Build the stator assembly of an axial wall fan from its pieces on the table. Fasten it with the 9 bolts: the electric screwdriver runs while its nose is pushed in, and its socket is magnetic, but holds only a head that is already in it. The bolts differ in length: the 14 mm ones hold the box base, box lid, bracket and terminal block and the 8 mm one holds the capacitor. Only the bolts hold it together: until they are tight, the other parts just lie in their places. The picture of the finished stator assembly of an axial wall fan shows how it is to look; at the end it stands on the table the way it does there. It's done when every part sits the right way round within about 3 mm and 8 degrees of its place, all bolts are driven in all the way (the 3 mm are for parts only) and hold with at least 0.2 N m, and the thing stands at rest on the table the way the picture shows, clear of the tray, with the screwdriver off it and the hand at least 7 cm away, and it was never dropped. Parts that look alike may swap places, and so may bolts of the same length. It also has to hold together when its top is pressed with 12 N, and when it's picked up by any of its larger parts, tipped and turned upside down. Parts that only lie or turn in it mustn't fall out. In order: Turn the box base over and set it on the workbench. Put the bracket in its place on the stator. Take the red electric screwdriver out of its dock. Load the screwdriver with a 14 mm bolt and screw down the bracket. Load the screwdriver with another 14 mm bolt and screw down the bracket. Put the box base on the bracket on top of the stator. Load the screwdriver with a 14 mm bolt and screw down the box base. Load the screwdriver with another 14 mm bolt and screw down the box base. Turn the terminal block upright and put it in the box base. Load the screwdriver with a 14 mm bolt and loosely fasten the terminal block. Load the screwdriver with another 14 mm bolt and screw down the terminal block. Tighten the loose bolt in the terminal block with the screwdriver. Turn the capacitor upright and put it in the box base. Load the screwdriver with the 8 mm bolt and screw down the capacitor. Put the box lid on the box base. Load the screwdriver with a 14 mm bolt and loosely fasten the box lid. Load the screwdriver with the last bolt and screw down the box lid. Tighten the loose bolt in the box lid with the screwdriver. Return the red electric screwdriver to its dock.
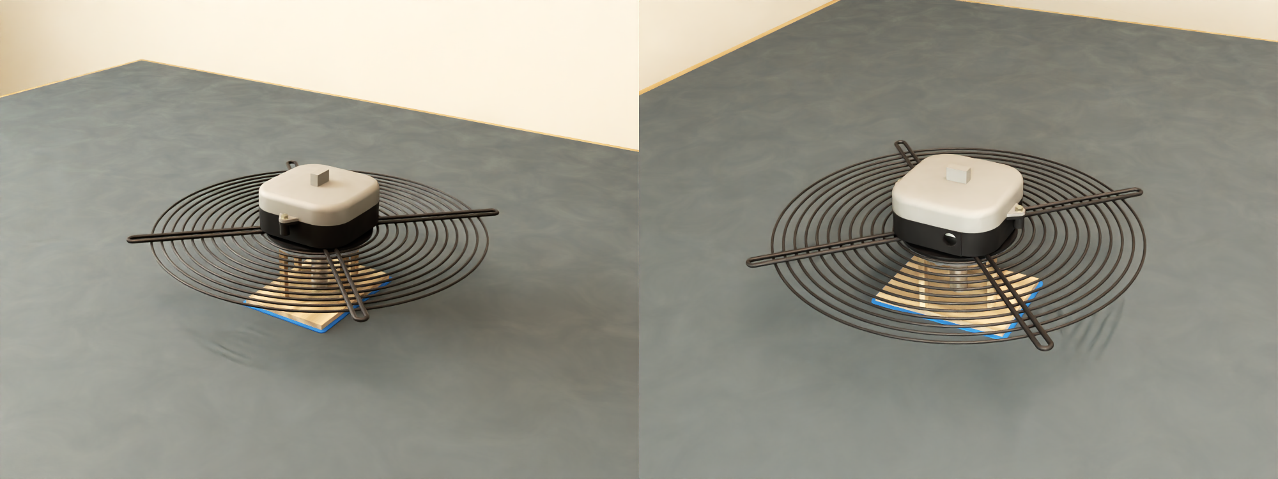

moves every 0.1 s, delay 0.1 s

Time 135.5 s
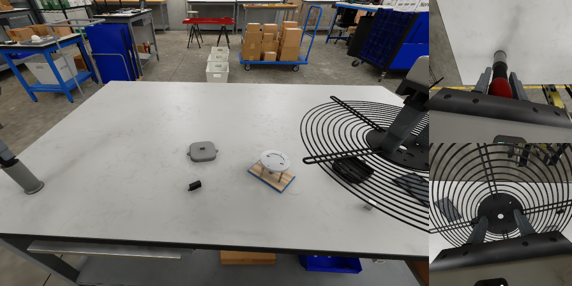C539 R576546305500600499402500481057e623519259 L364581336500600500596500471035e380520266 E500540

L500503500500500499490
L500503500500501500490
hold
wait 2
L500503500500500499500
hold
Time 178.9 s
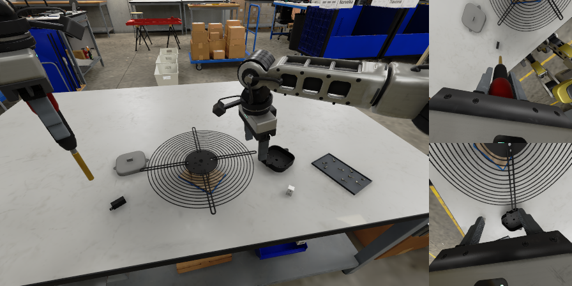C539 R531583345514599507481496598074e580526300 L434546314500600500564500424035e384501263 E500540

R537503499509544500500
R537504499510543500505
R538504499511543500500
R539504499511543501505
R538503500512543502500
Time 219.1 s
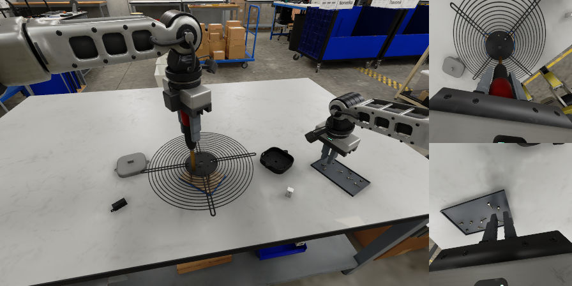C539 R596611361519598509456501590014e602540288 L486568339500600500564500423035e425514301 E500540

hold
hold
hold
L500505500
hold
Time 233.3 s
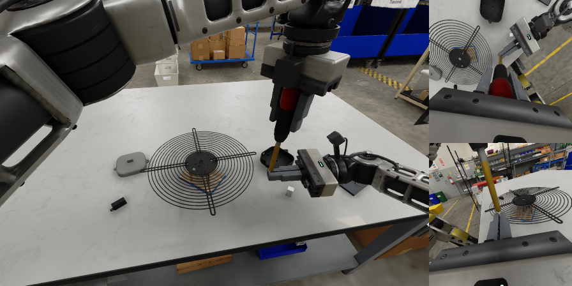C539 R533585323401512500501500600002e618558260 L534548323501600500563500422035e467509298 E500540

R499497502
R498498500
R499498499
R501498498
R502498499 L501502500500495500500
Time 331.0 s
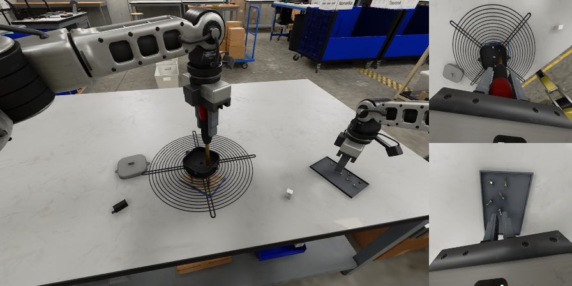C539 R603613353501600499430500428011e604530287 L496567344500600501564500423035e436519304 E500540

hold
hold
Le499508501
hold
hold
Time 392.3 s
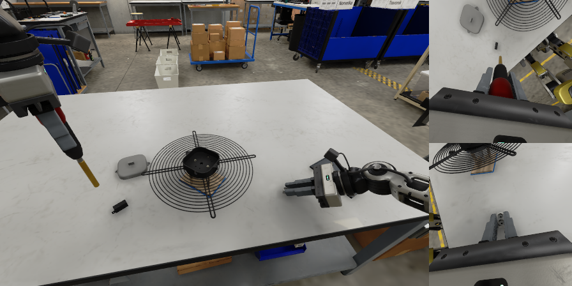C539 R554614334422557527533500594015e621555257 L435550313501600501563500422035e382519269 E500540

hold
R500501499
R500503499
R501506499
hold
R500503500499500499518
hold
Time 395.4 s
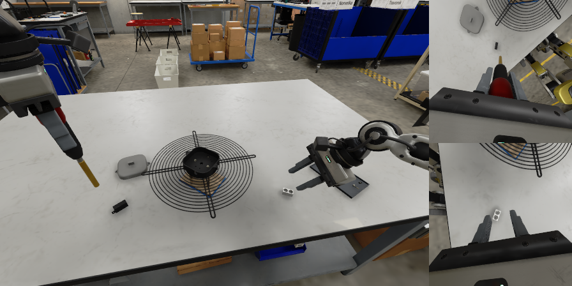C539 R557603333453587515471469591041e620545264 L435550313501600501563500422035e382519269 E500540

R499501500504464474505
R499500500501463475500
R499502500499466478500
R499508500498474483500
R500511500497483490500 L500499500
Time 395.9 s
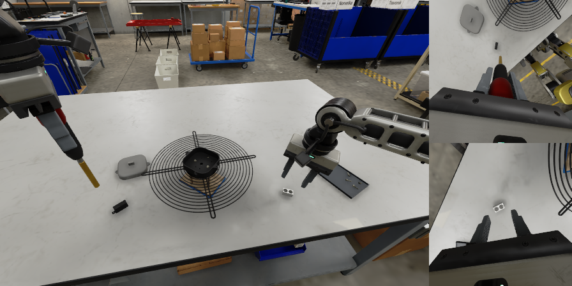C539 R556603333492600502412492548046e610543279 L435551313501600501563500422035e382519269 E500540

R500507500498492496500
R500502500500499499504
hold
R500500499500500500497
hold
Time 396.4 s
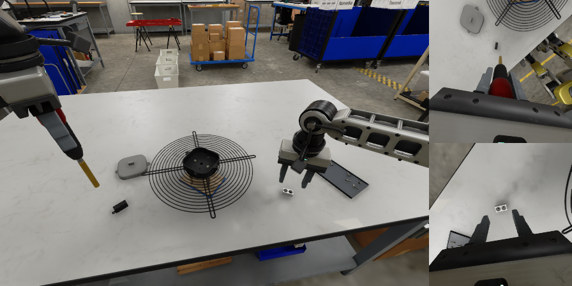C539 R556606333501600499406502534050e607543283 L435551313501600501563500422035e382519269 E500540

R500500500
R500500500500500500507
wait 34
R499505500
R497515499500501501500
R497522499
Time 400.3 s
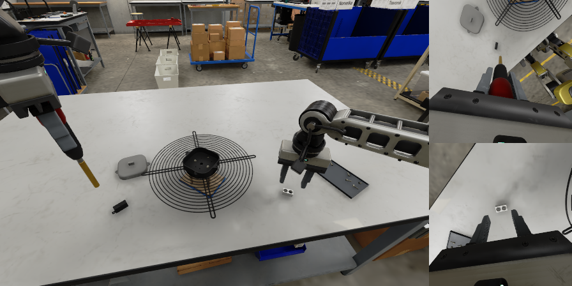C539 R556607333501600499406502533047e606544283 L435551313501600501563500422035e382519269 E500540

R499523500
R500519500501500500500
R500513499
R500508499
hold
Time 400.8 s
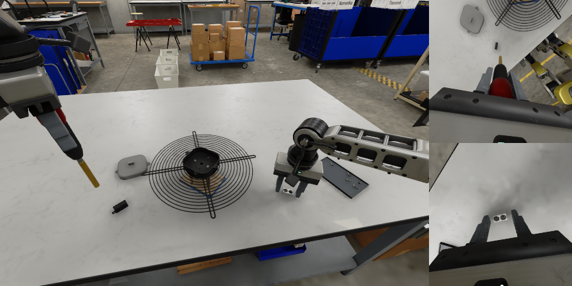C539 R556617333501600500406501534047e605548283 L435551313501600501563500422035e382519269 E500540

hold
R500500500500500500473
hold
hold
hold
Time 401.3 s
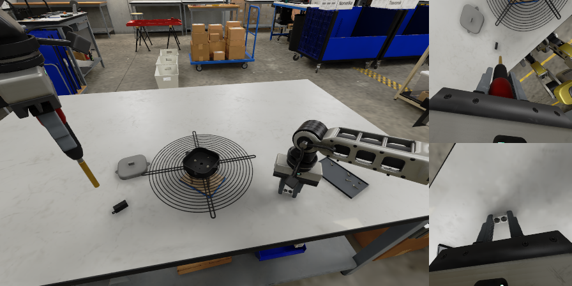C539 R555618333501600500406501534028e605548283 L435551313501600501563500422035e382519269 E500540

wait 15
R500497500
R501491500
R501480499
R500467499
R499459500
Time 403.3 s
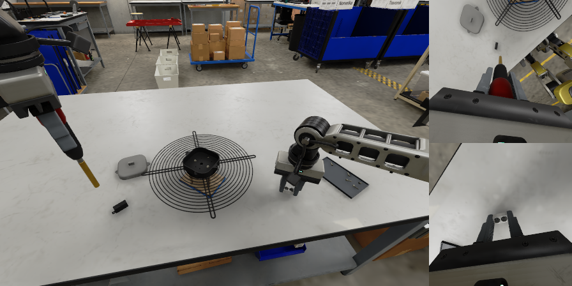C539 R556614332500600500406500534029e606547282 L435551313501600501563500422035e382519269 E500540

R498456501
R494459502499501500500
R485465502499502500500
R474475503500503500500e484488516
R463484505500504500500
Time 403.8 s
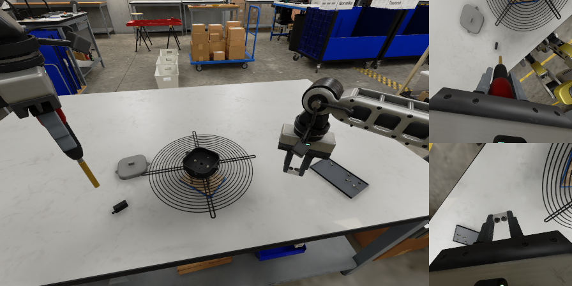C539 R552592333500600500407501536029e605539285 L435551313501600501563500422035e382519269 E500540

R456490506500505500500
R454492506500506500500
R453493506500506500500
R451494507500506500500
R451495508500506500500
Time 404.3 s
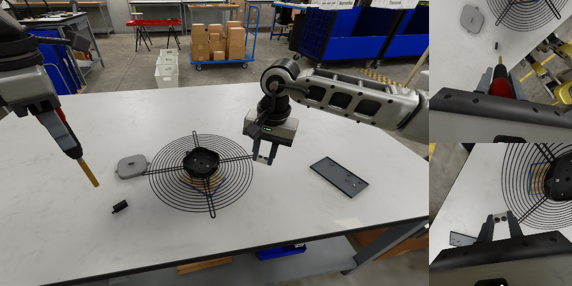C539 R529586336501600499410501544029e589536297 L435550313501600501563500422035e382519269 E500540

R452494507501506500500
R454495506501505500500
R456497506501504500500
R459501506
R462505507500501500500
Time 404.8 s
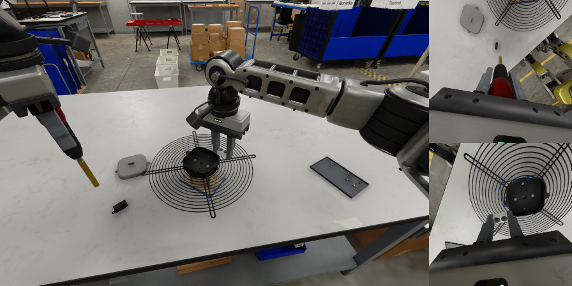C539 R504583340502600499415502553029e565534304 L435550313501600501563500422035e382519269 E500540

R468506506
R477505503
R486504501
R494502501
hold
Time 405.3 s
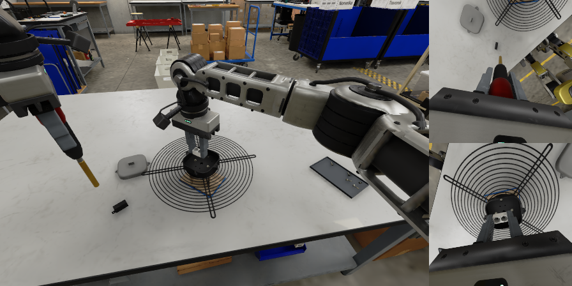C539 R489585342502600499416502554029e549534304 L435550313501600501563500422035e382519269 E500540

hold
hold
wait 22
R500501500
R500507500
R500514500
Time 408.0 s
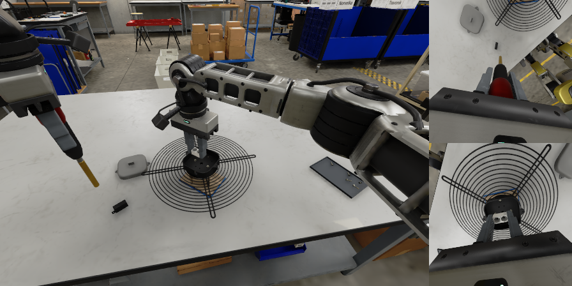C539 R489586343502600499416502554029e548534304 L435550313501600501563500422035e382519269 E500540

R499521500501500501500
R499524500501501501500
R500521499
R500515500
R500508500
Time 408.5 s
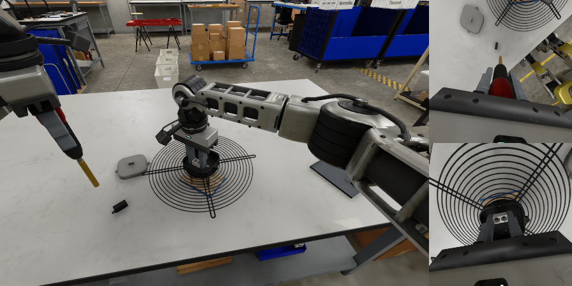C539 R488597342501600500416501555029e548539304 L435550313501600501563500422035e382519269 E500540

hold
hold
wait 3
R499502500
R499504500
R499504500
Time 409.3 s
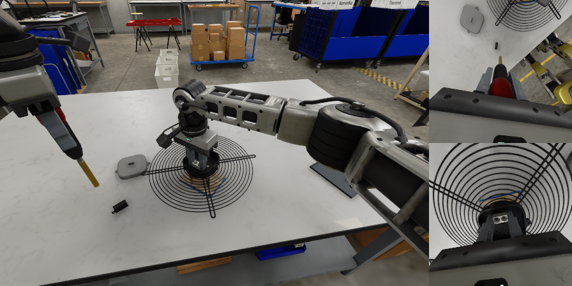C539 R488599342501600500416501555029e548540303 L435550313501600501563500422035e382519269 E500540

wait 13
R499501499
hold
hold
R499502499
hold
hold
hold
hold
hold
R500502499
hold
hold
R500502499500500500500
hold
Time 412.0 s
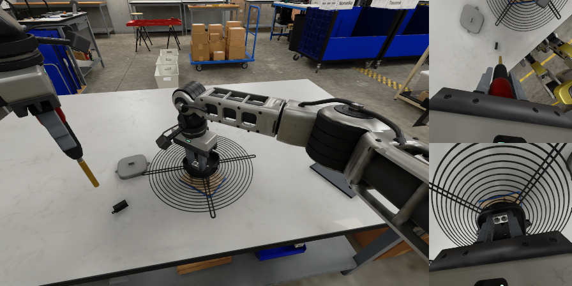C539 R488599342501600500416500555029e548541303 L435550313501600501563500422035e382519269 E500540

hold
hold
R501502499499500500514
R501502499499500500509
R500501499500500500500
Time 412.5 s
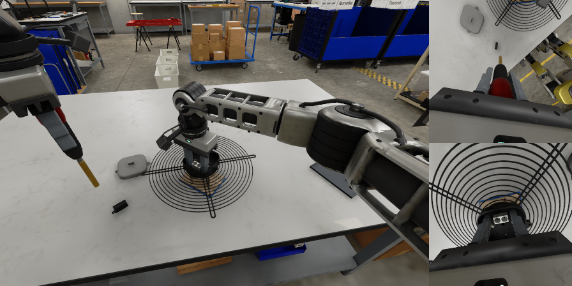C539 R488600342500600500416500555042e548541303 L435550313501600501563500422035e382519269 E500540

hold
R500500500
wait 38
R500498500 L502499500
R500492500 L507499501
R501483499 L515499503
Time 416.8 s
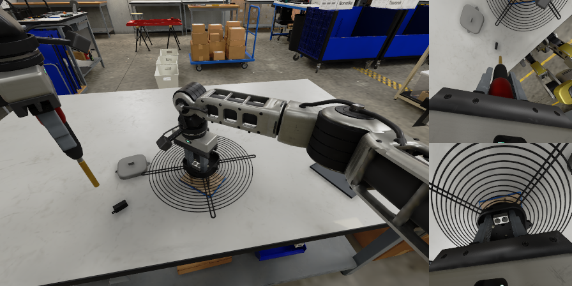C539 R488599342500600500416500555038e548541303 L435550313501600501563500422035e382519270 E500540

R502470499 L527501505
R505463500500502500503 L538501505
R518473501500506500500 L545500506
R532487502500510500495 L549498506
R544497501499513500500 L551498506
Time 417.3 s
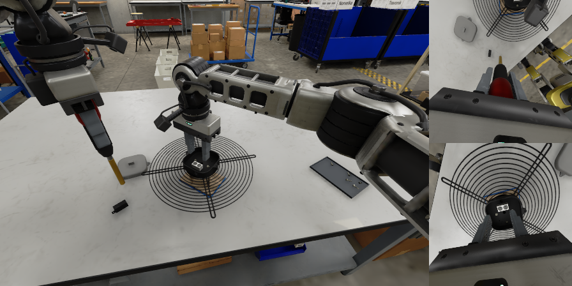C539 R491586342500600501419500558041e553534304 L451551316501600501563500422035e391517281 E500540

R550501499499515500500 L551498505e537489527
R552504499499516500500 L549499505
R552505500500516500495 L548500506
R553506500500515500500 L548501506
R553506500499515500497 L548500505
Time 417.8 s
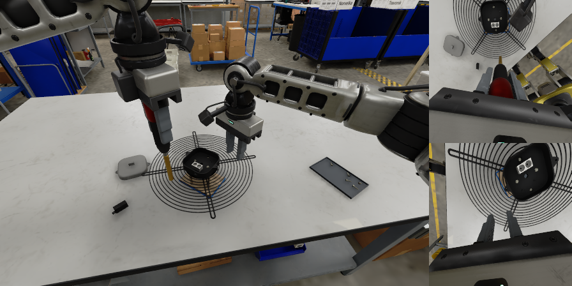C539 R517587342500600500438500578028e577536301 L478551319500600501563500422035e412513295 E500540

R552505501499515500500 L548499503
R550504502499515499497 L547499503
R550505502500516499500 L547500504
R550507502500516500500 L547501505
R550507502500515500500 L548501506
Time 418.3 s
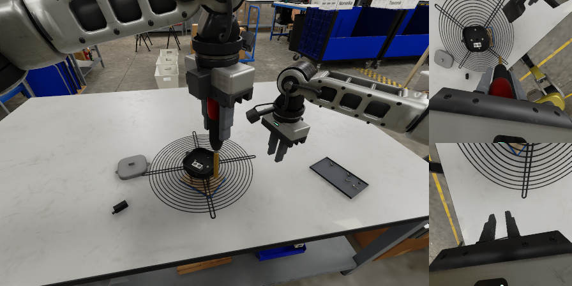C539 R545589343500600500463500593022e596537292 L504552321500600500563500423035e436511302 E500540

R550506501499515500495 L547501506
R551505500499516500500 L545499505
R552505499500516499497 L540497503
R551505501500515499500 L529498501
R549504503500515500497 L518499501
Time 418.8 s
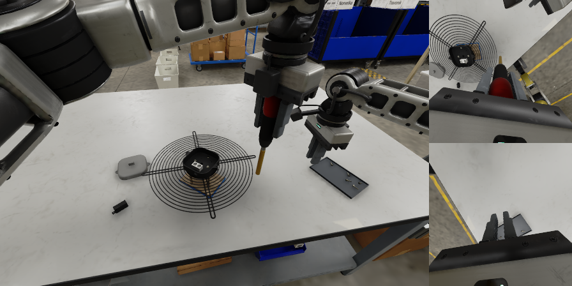C539 R573593343500600499491501600014e609538281 L529552323500600500563500423035e461510300 E500540

R549505503500515500500 L508499501
R549506502500515499500
R547509501500515499500
R542512500500514500500
R534516499500510500500
